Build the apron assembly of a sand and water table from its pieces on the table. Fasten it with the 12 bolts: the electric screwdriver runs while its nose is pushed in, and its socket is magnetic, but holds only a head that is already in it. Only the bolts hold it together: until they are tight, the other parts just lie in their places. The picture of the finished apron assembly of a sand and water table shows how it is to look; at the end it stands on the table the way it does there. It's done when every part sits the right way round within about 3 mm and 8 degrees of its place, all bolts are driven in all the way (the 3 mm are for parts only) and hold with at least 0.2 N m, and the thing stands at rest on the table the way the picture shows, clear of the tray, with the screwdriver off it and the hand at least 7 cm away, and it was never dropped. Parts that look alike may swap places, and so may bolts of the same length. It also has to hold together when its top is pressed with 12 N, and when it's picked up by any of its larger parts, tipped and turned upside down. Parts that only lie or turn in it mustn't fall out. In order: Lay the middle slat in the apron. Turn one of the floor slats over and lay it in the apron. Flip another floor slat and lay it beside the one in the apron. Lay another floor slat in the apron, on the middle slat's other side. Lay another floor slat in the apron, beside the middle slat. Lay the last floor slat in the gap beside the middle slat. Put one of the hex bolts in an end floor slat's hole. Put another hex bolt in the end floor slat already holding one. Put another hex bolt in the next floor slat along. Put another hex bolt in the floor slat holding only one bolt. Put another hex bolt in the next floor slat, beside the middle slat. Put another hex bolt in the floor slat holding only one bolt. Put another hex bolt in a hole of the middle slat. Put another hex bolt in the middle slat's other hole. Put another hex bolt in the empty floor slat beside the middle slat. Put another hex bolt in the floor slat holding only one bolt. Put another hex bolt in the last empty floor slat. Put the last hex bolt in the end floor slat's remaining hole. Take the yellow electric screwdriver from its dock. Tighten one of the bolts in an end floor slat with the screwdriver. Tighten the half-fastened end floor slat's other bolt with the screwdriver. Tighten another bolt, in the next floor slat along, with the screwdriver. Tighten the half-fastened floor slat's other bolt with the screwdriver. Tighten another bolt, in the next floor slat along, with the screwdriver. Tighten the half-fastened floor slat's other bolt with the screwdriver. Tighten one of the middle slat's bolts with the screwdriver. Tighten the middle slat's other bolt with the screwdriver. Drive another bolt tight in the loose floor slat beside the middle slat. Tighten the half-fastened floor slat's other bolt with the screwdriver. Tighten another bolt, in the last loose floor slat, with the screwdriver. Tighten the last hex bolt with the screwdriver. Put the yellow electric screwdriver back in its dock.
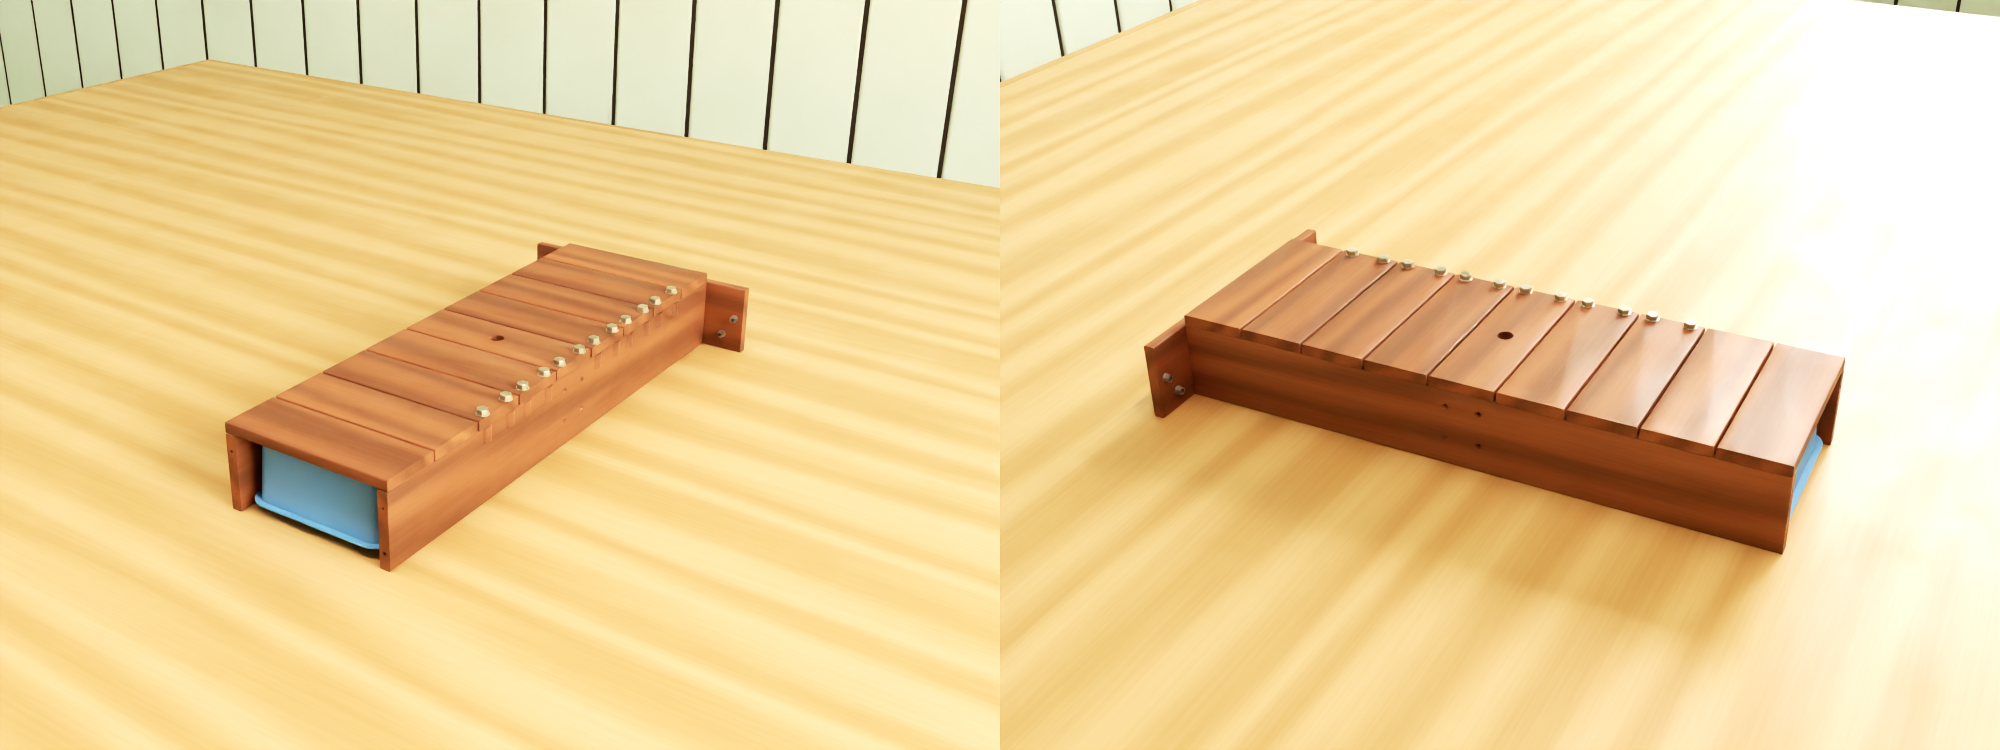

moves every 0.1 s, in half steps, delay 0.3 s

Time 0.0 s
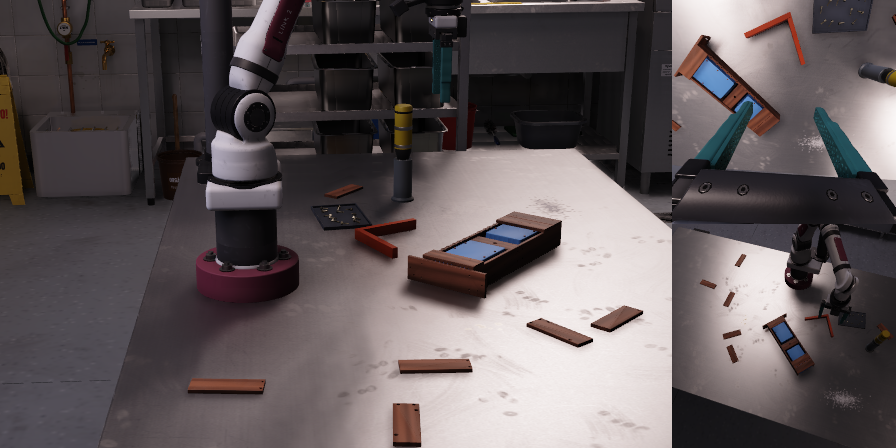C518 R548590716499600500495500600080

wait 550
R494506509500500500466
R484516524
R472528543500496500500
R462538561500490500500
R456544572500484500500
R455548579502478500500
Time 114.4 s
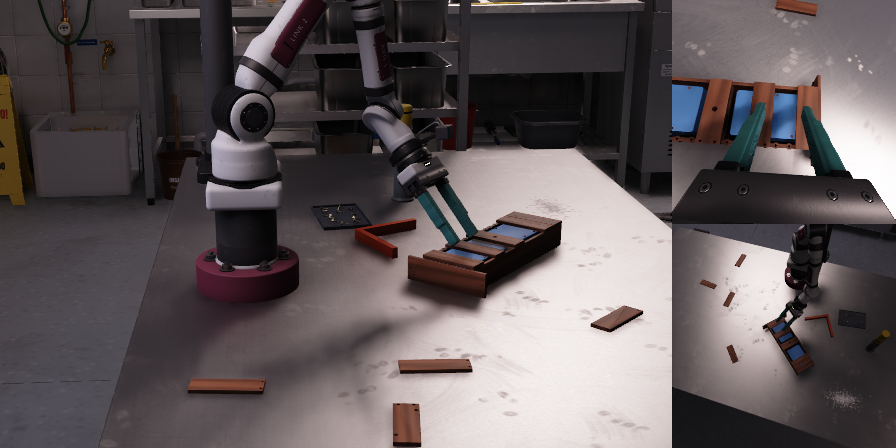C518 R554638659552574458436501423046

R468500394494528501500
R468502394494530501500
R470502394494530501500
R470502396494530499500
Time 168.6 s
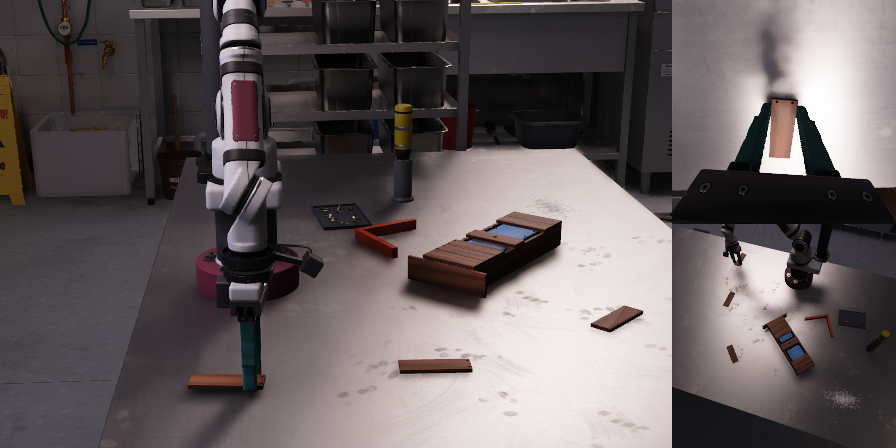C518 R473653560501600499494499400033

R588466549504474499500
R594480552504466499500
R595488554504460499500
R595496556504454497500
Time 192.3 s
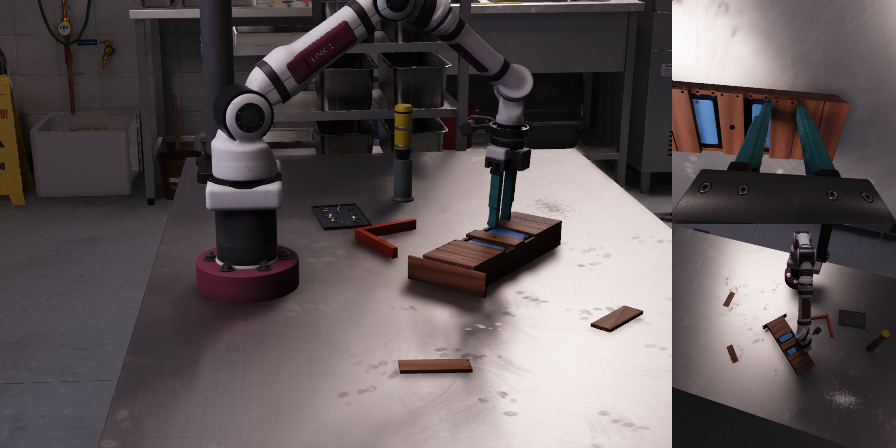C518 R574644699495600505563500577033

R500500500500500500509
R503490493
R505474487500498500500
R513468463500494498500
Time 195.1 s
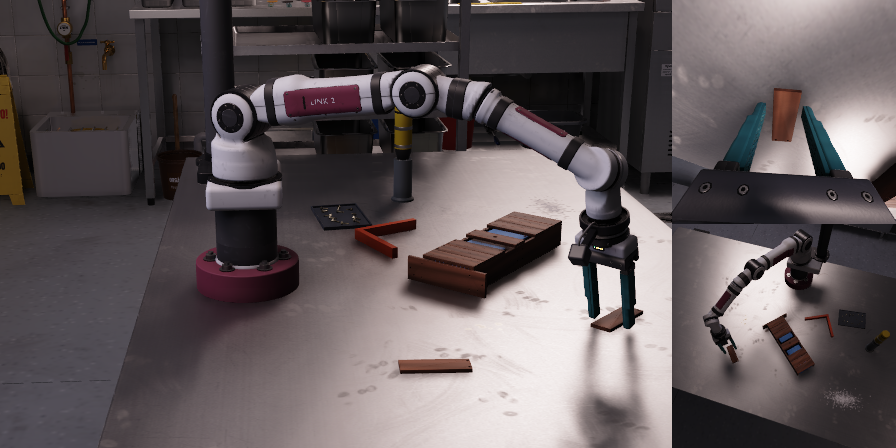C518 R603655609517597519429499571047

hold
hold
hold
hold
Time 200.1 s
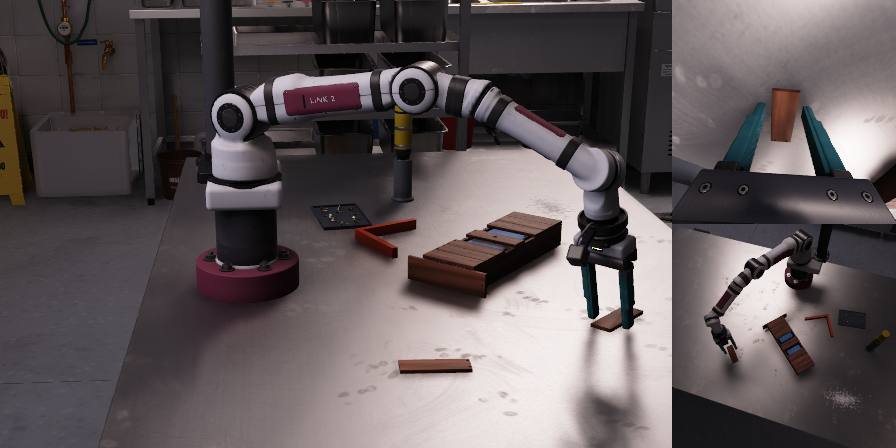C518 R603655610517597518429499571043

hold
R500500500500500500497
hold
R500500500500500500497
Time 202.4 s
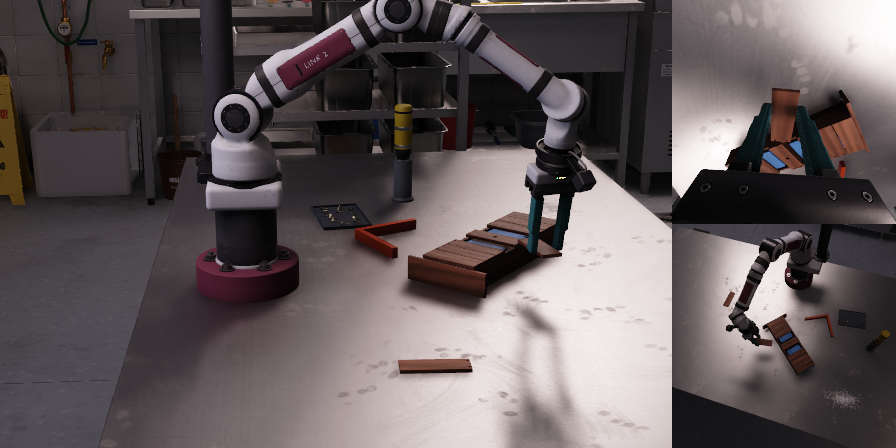C518 R583637646495598519404501470032

R465514568500466502500
R477520548500484502500
R488524523502494502500
R496520509
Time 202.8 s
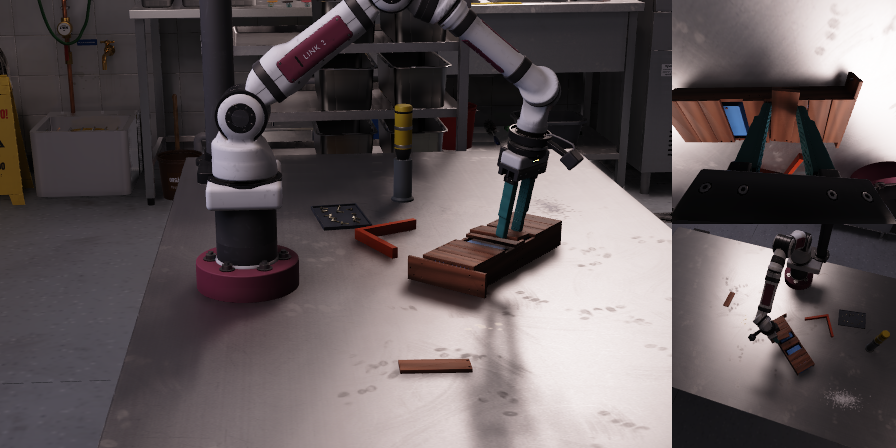C518 R572637665487598512431500427032

hold
hold
hold
hold
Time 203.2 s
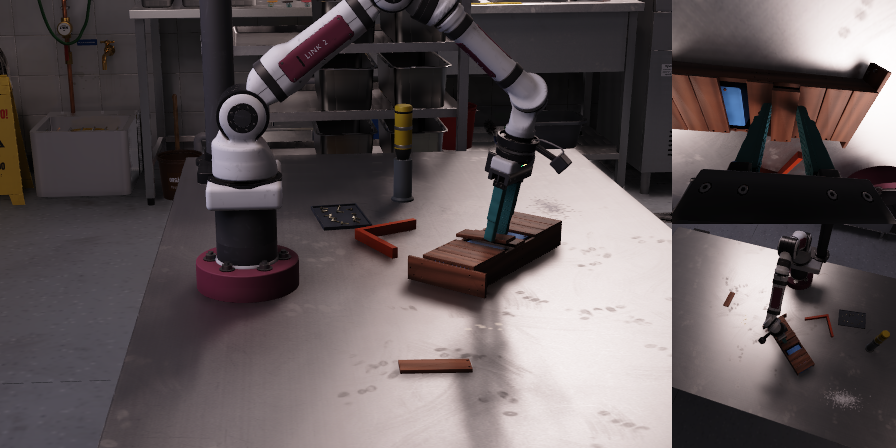C518 R569642671485598511437499422032

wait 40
R500502498
hold
R500504500
R502504500
R502504500
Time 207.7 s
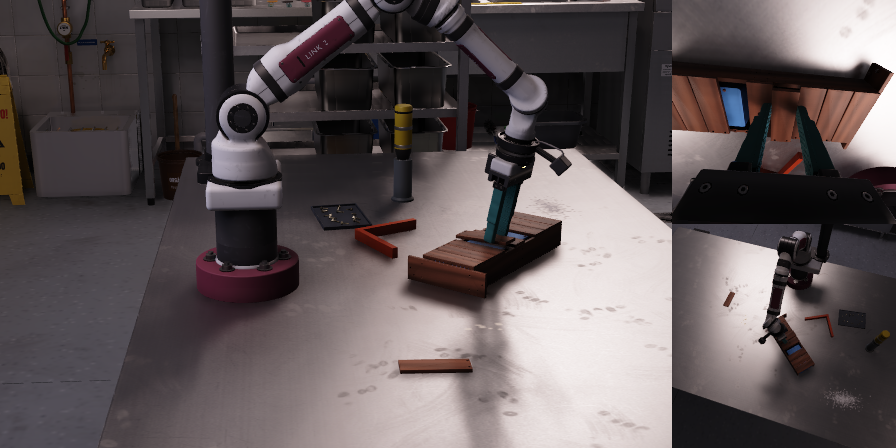C518 R569642671485598512437500422032

R500504498
R500506500
R500506500
R500504502
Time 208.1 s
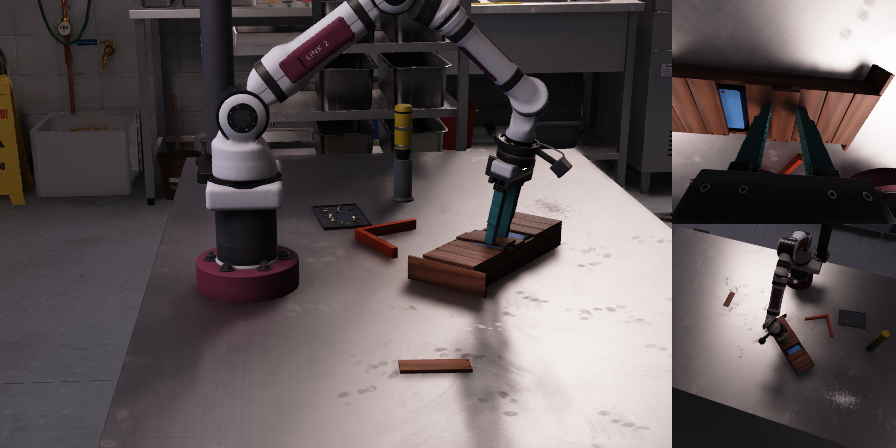C518 R569643671485598512437500422032

hold
hold
hold
hold
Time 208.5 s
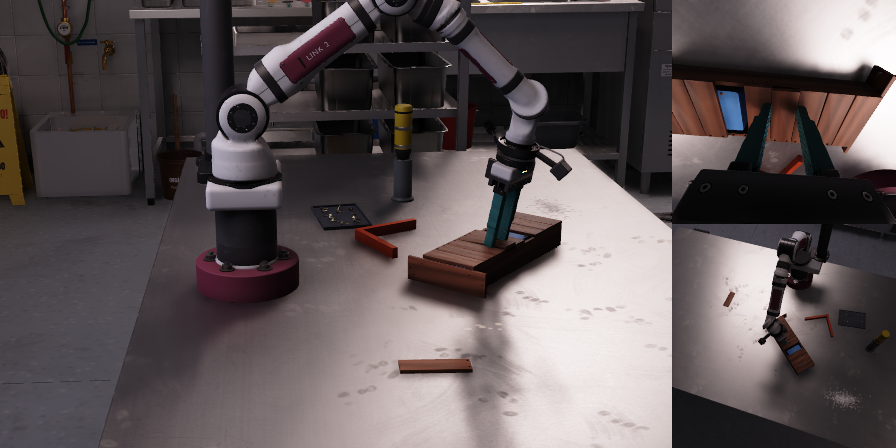C518 R569644671485598512437500422032

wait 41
R500500500500500500505
hold
hold
hold
R499494496500500500509
R498480488500502500500
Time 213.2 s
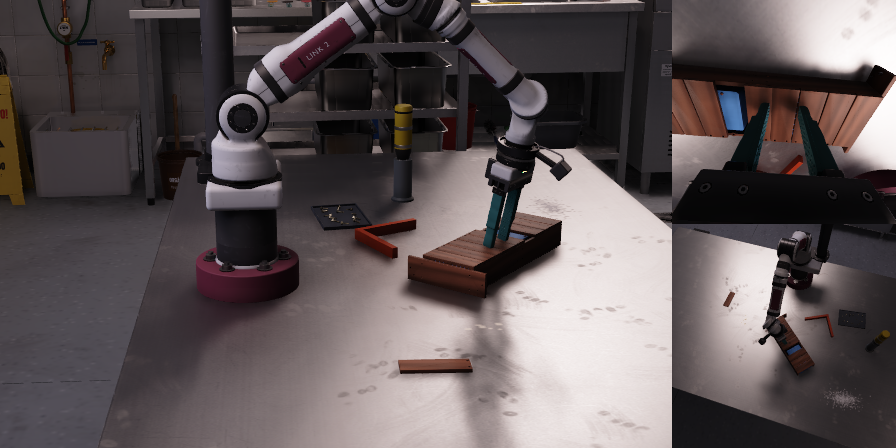C518 R569644671485598512437500422037

R492470473500506500500
R483474448498516500500
R474482426496532503500
R471488408495552503500
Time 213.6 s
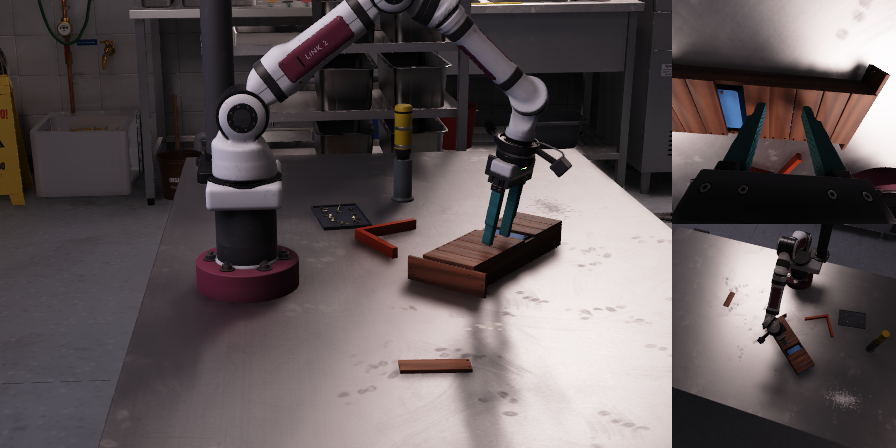C518 R569641669485598512436500423046

R469492398493568504500
R468498394491580504500
R470500394491586506500
R470502392489590506500
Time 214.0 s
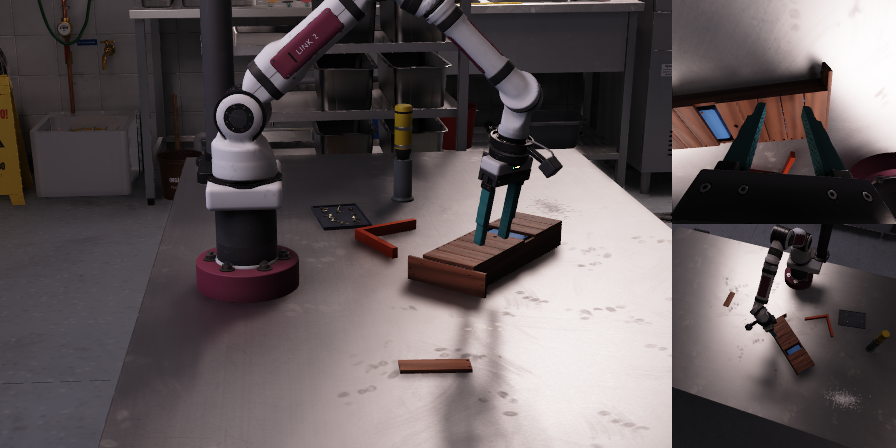C518 R564638653488598514418498443046

R469502390489592506500
R467504390489592504500
R467504390489590504500
R470504392489590504500
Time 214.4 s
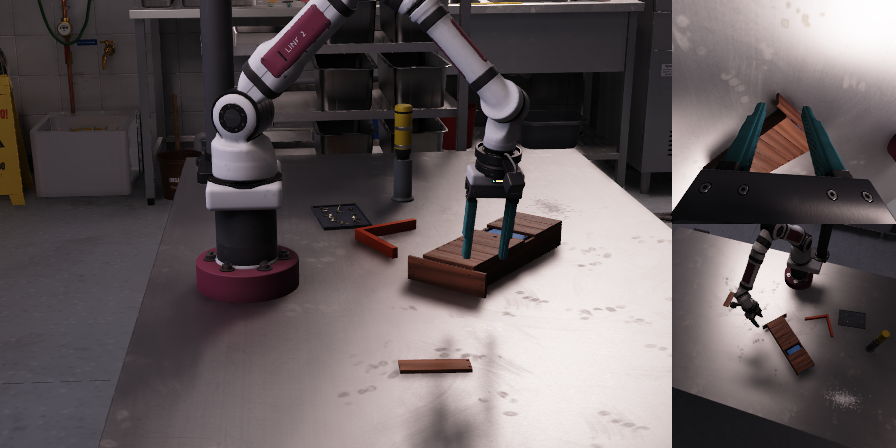C518 R558638631494599514400493501046

R470506394489590506500
R470510396489590504500
R471516398489590504500
R471520398489588504500
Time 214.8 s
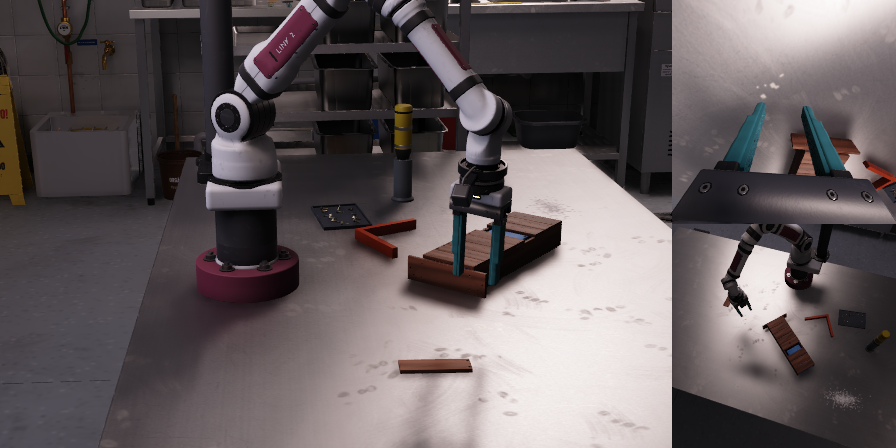C518 R551638609499599510421493561046

R473528399491578504500
R474538405493562504500
R478548421493544504500
R485552448494524501500
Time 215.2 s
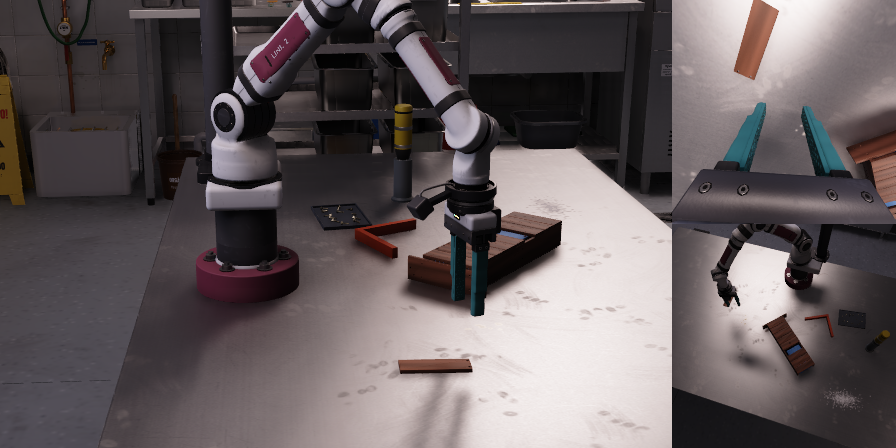C518 R545641588500600504472496596046

R492548471496510501500
R498538488
R501524496
R502510498
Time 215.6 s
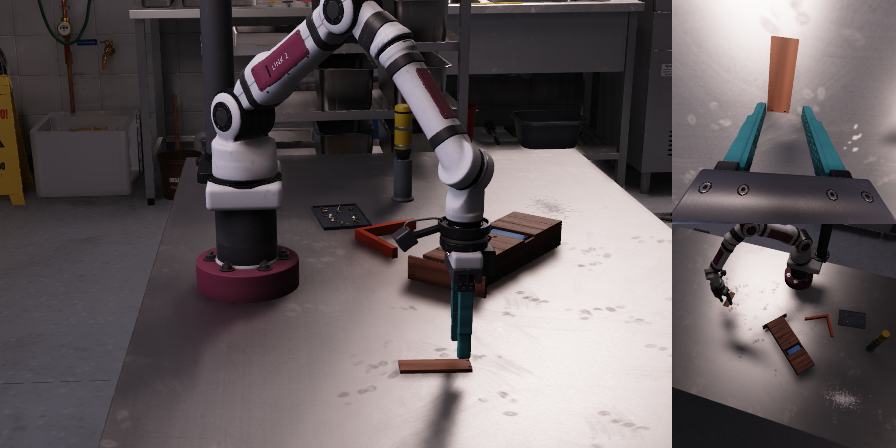C518 R541651575499600501498499600046

hold
hold
hold
hold
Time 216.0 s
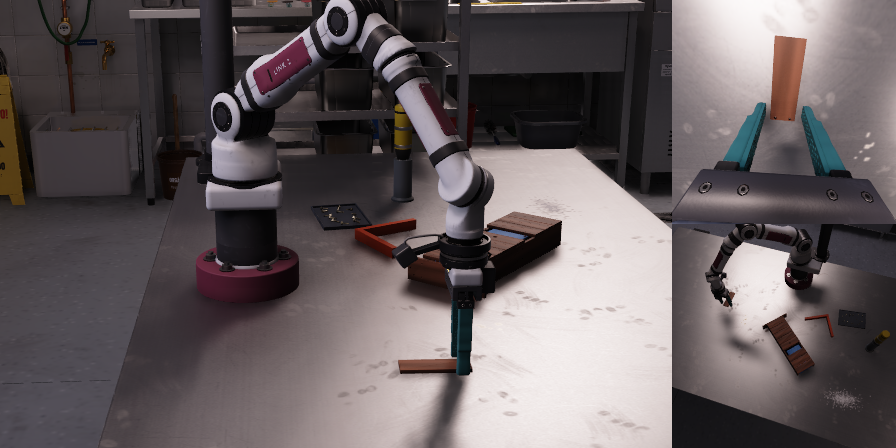C518 R541655574499600501498499600046

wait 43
R500502500
R500502500500500500497
hold
hold
R500500500500500500497
hold
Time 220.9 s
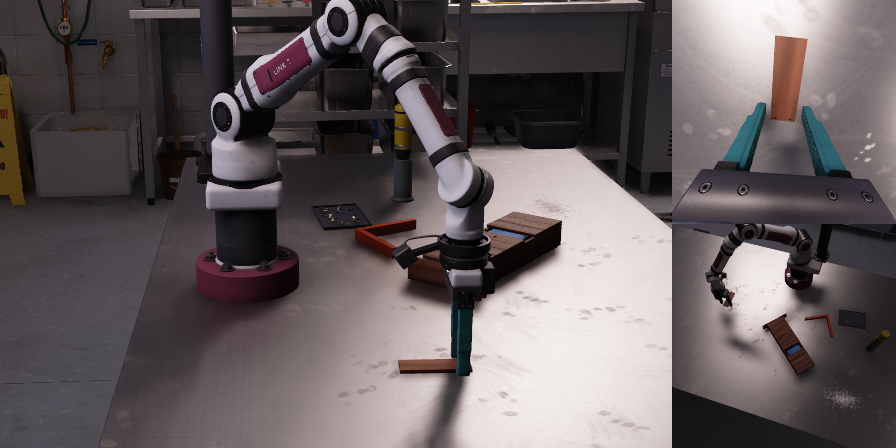C518 R541655574499600500498500600046

R500500500500500500497
hold
R500500500500500500497
hold
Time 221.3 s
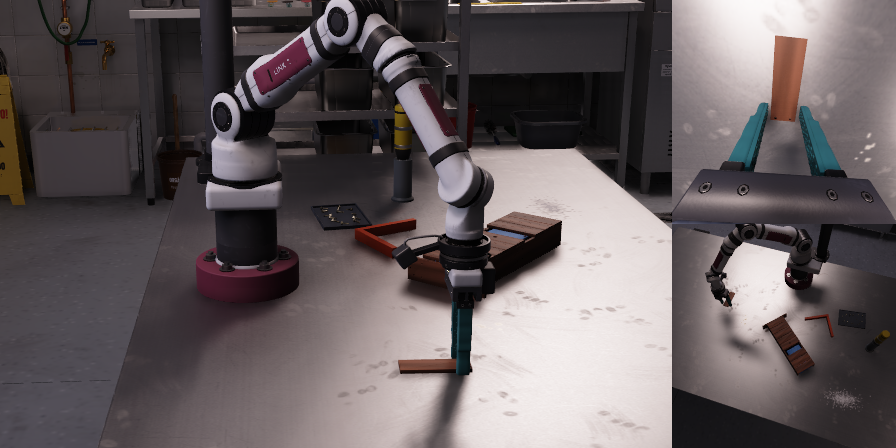C518 R541655574499600500498500600037

R500500500500500500497
hold
R500500500500500500497
hold
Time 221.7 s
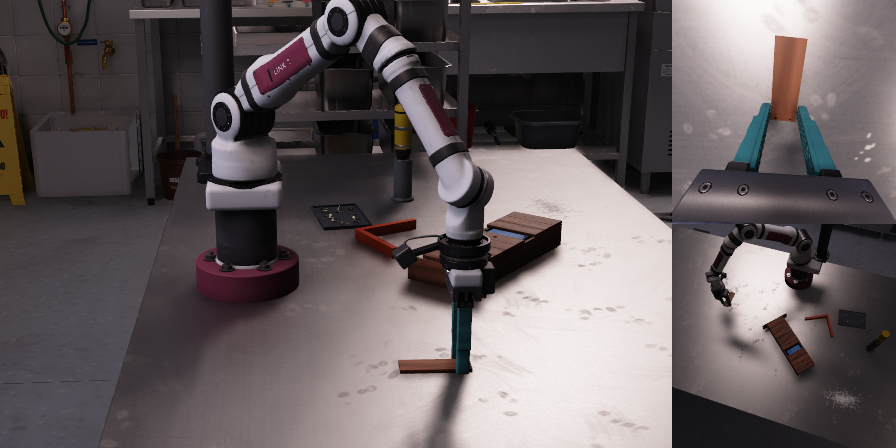C518 R541655574499600500498500600033

hold
R500492500
R501474504
R506456519500496500500
R512446547500486500500
R517446572502474500500
R523454589502460500500
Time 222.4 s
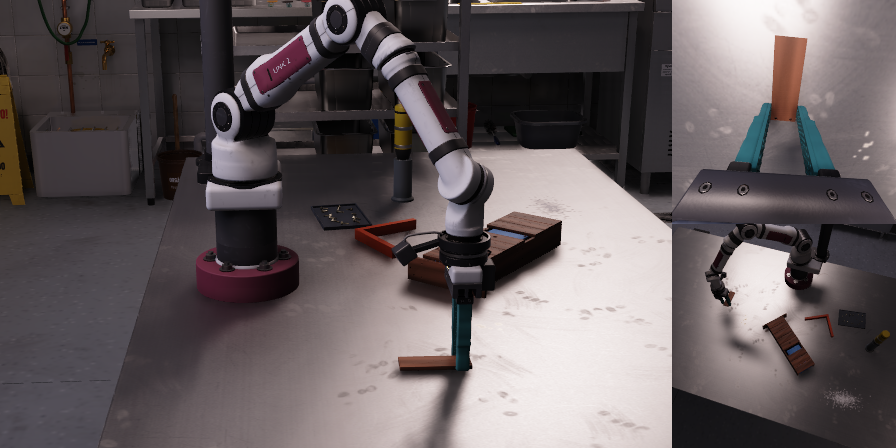C518 R541653574499600500498500600032

R526466597504446499500
R525476601504434501500
R523482603504428501500
R526486605504426499500
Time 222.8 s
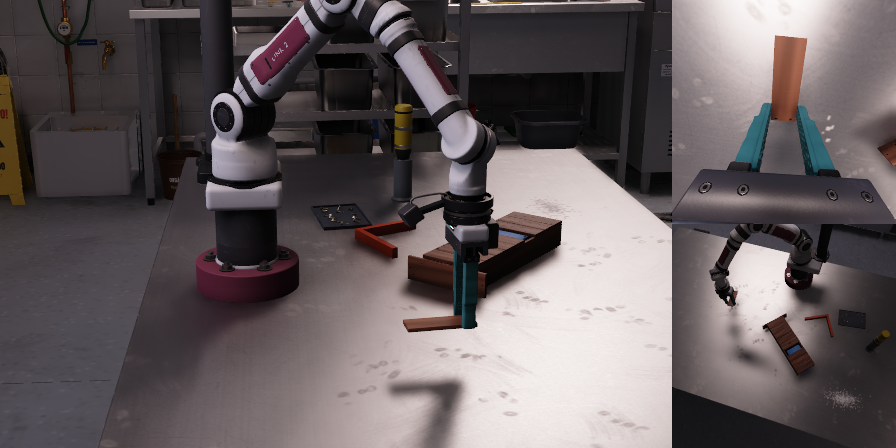C518 R544643587500600500481500598033

R526490607506426499500
R526492607506426499500
R526494605504426499500
R526496605504426499500
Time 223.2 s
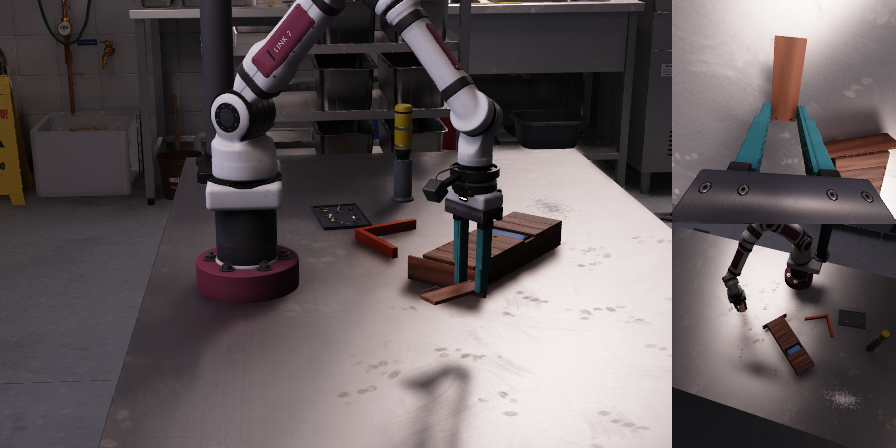C518 R550638607499600501438499578033

R524496605506426499500
R524496607506426499500
R524496607504426499500
R526496605504426499500
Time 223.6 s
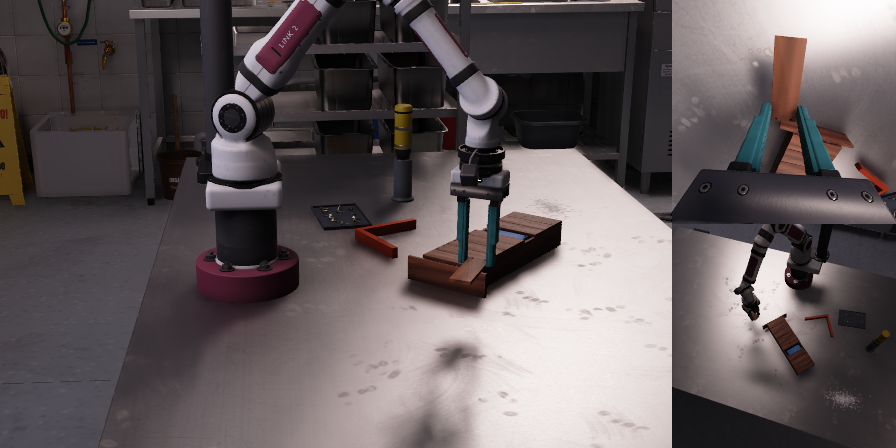C518 R555637629498600502407498537033

R526498605506426499500
R526500605506426499500
R524502605506428499500
R524504607504432499500
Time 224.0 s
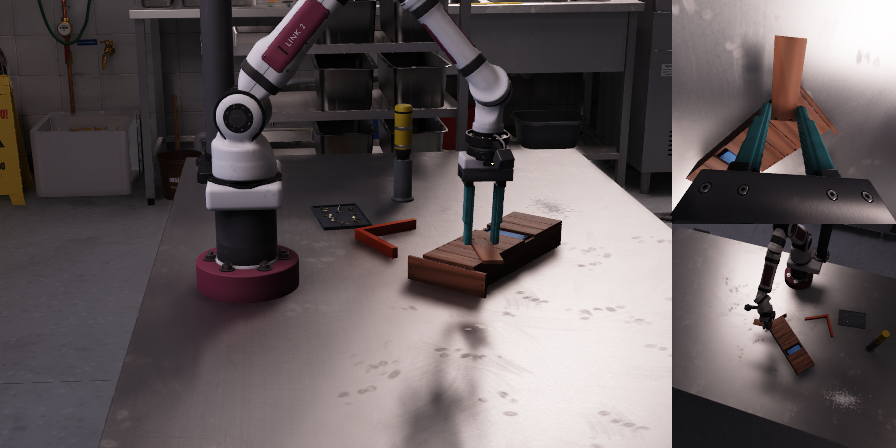C518 R560636650497600502401497485033

R524504605504444499500
R525504603504456499500
R523508591504472499500
R517516572504484499500
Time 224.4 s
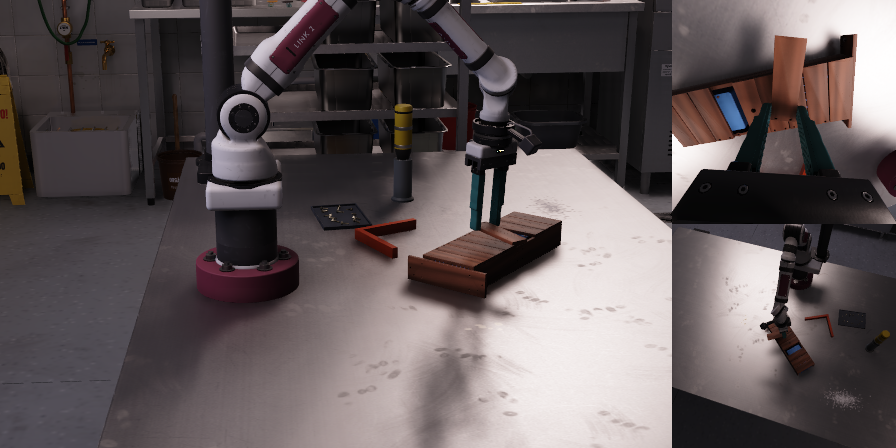C518 R564636672495600502420498439033

R512522549
R507524523
R504522507
hold
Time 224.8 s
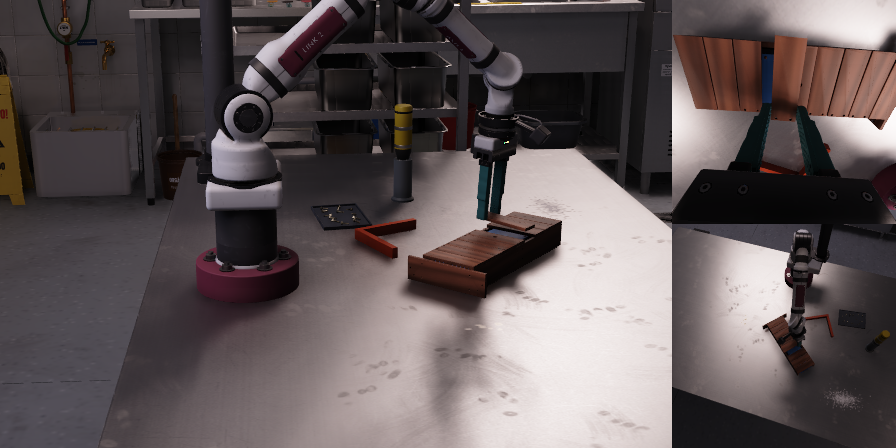C518 R569638690495600502436498423032

hold
hold
hold
hold
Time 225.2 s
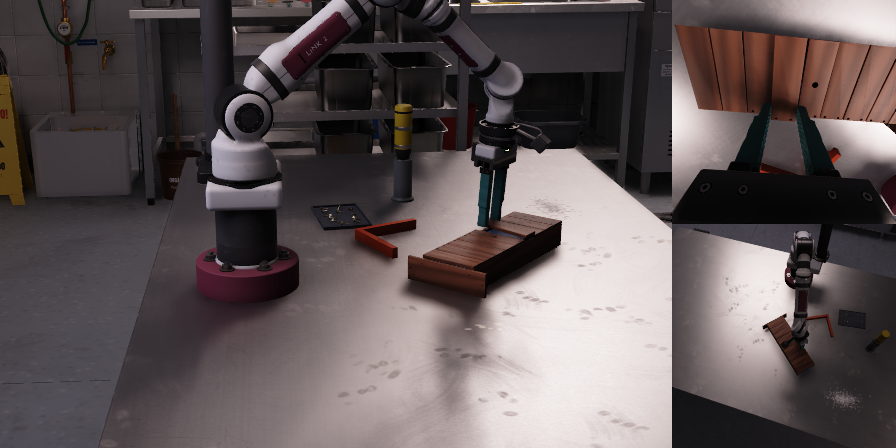C518 R569642693495600503437499423032

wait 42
R500502498
hold
R498504498
R498506498
R500506498
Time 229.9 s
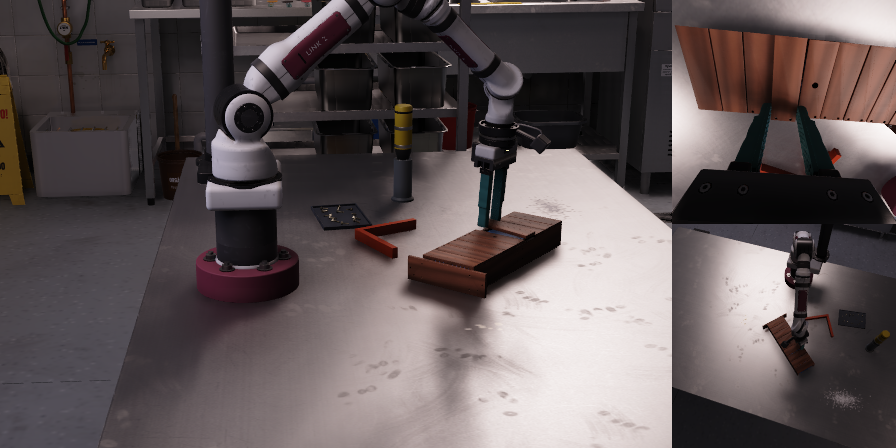C518 R569642693495600503437499423032

R500506500
R500506502
hold
R500502500
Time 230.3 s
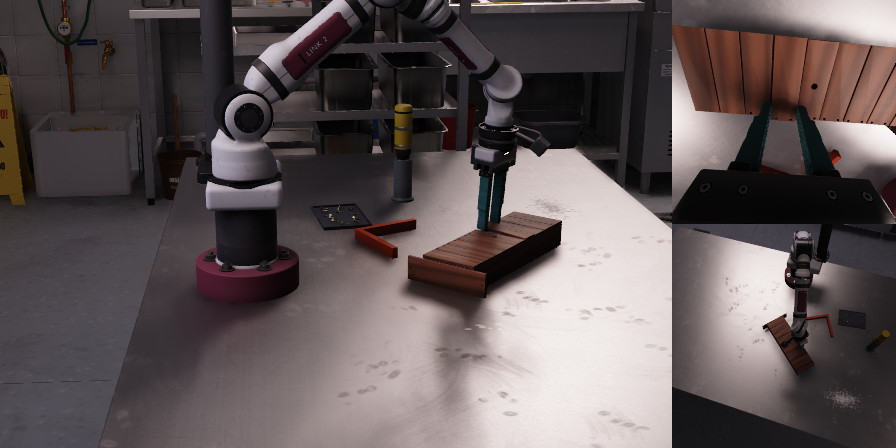C518 R569643692495600503437499423032

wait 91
R500500500500500500505
hold
hold
hold
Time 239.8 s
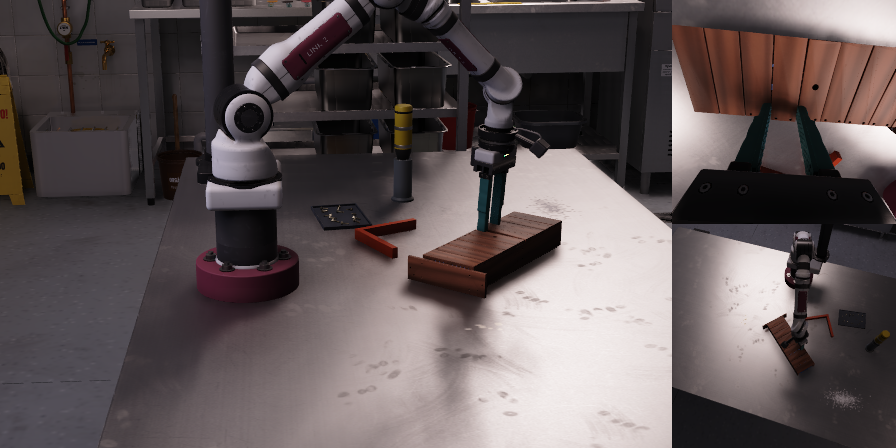C518 R569644693495600503437499423032

R500498500
R497488505
R490474510
R469470529500504500500
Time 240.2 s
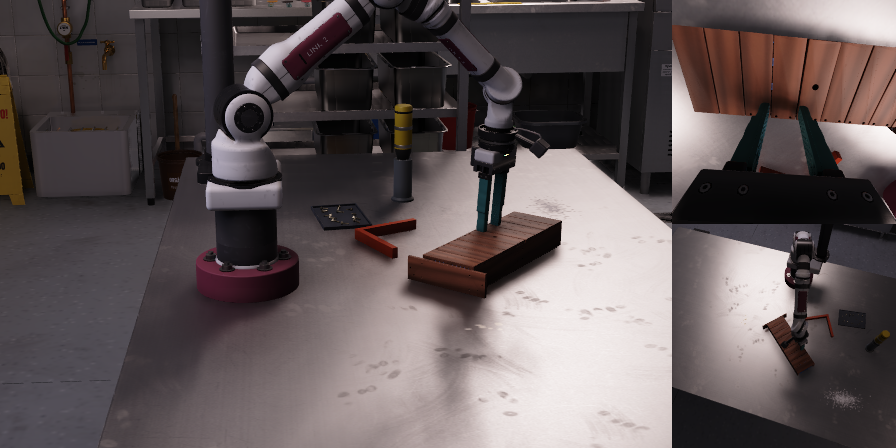C518 R569644693495600503437499423037

R449476549500510500474
R432484567498518500500
R425494573498526500500
R422500575498530500500
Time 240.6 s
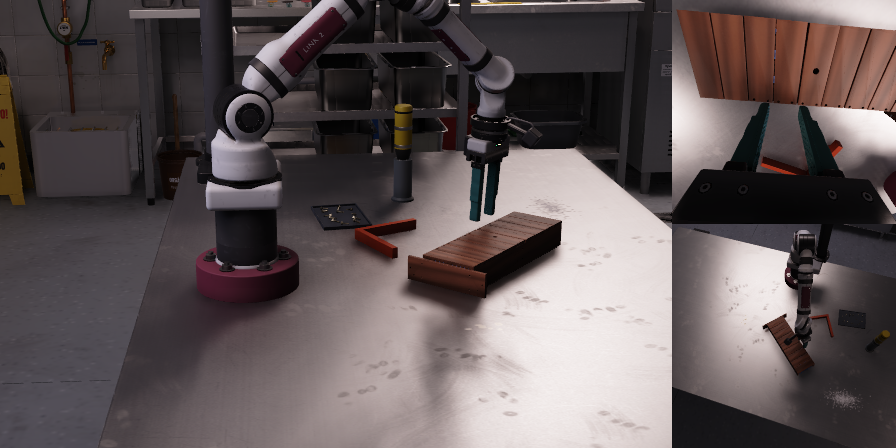C518 R565639697496600503435500424037

R420504576498532500500
R418504576498532500500
R418504576500532500500
R420508578500532502500
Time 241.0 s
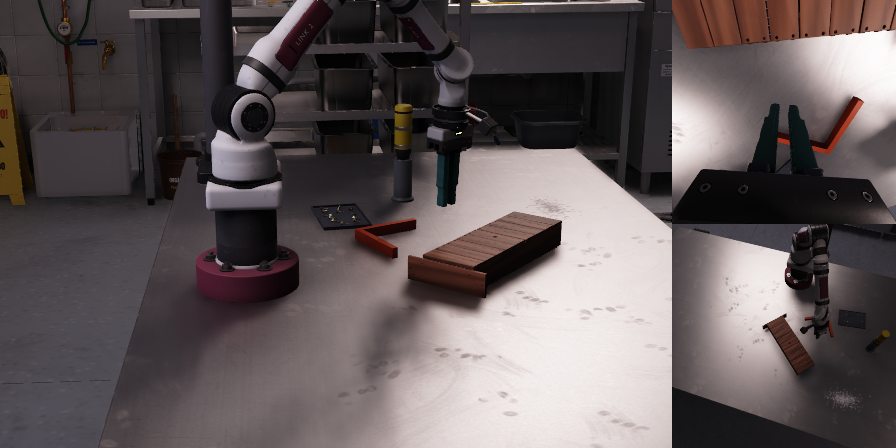C518 R550638711498600502423499437011

R422510579500532502500
R422514577498532500500
R422518575498532500500
R423528573500528500500
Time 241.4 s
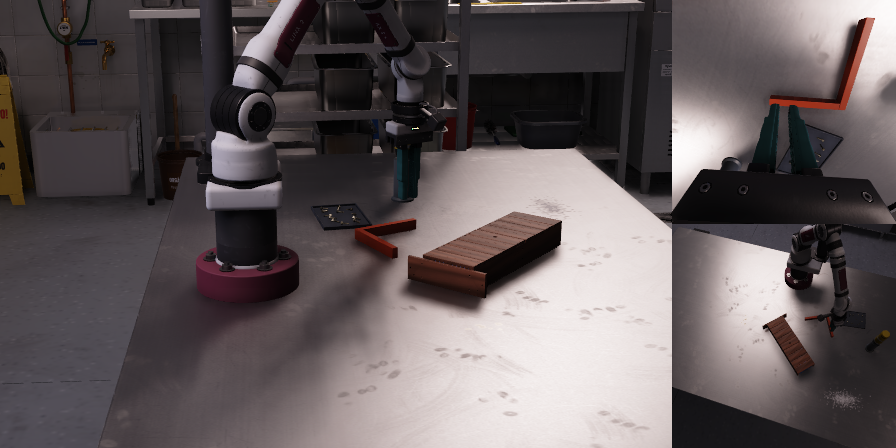C518 R533639726499600501410499456011

R430538568500524502500
R445544552500516502500
R462546534502510502500
R481540518
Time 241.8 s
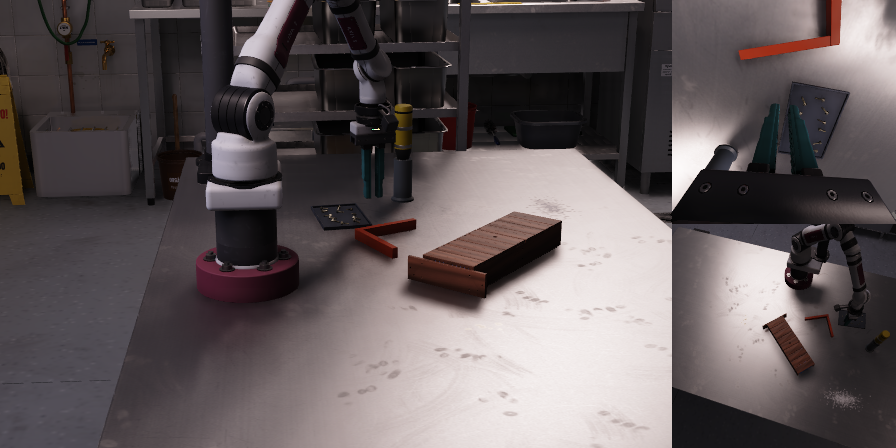C518 R518644741501600499403500475011

R491530506
R498516500
R500506500
hold
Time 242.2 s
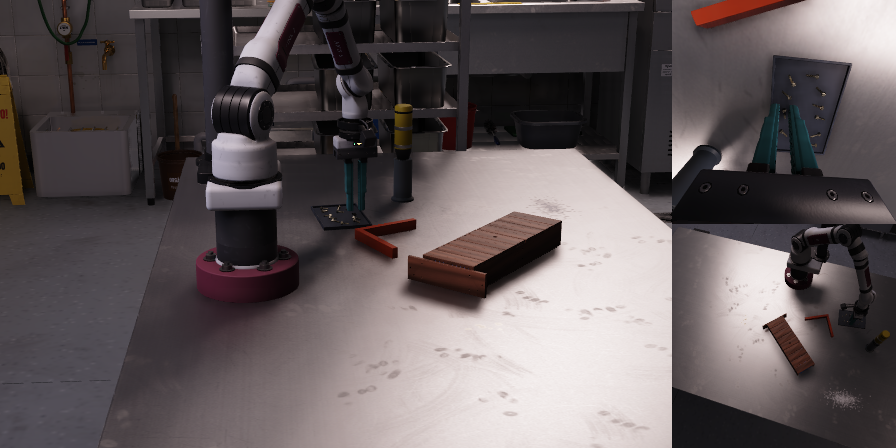C518 R511652747500600499402500481011

hold
hold
hold
hold
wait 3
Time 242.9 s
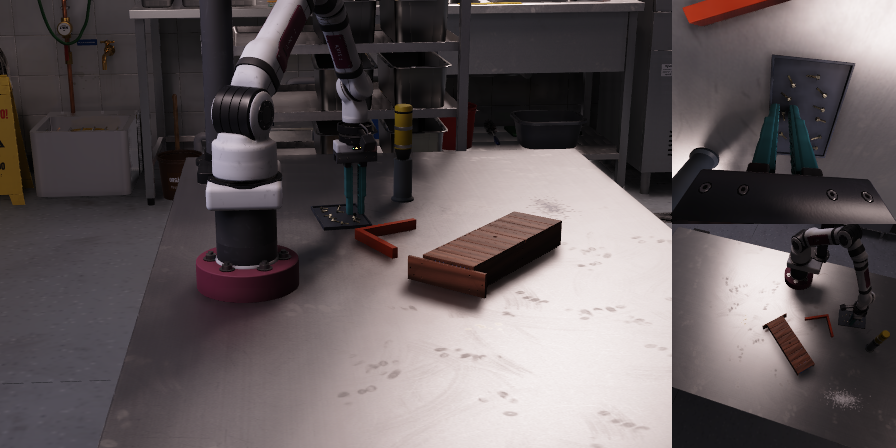C518 R511654747500600500402500481011

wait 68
R500502500500494500500
R500504500500490500500
R498504498500490500500
R496502499
R496502499
R498504500
R500506500
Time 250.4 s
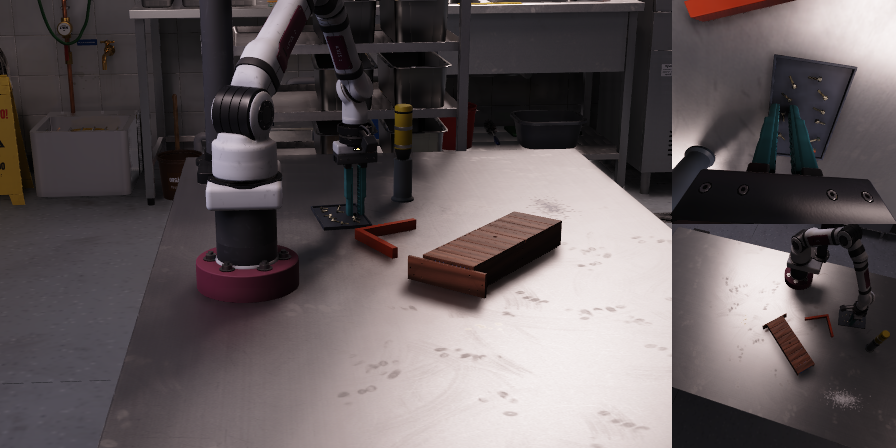C518 R511654747500600499403500476011

R500506502
R500504500
hold
hold
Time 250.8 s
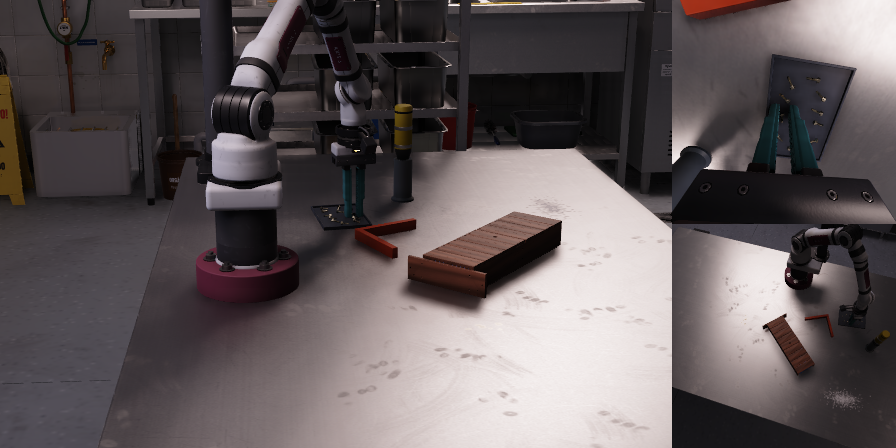C518 R510655746500600499403500476011

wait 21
R500502500500500500489
hold
hold
hold
R502494500
